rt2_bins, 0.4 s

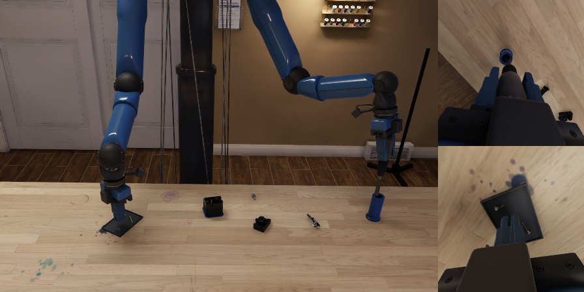R 563 -224 39, 1 2 -100, -66 -75 -2, 3. L 508 612 251, 18 17 -97, 68 -73 0, 38. Base. Camera 1616 54 877, -88 3 -48, 2 100 3

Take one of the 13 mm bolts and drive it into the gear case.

0 117 144 139 156 129 117 254 116 64 135 147 104 111 255 128 128 128
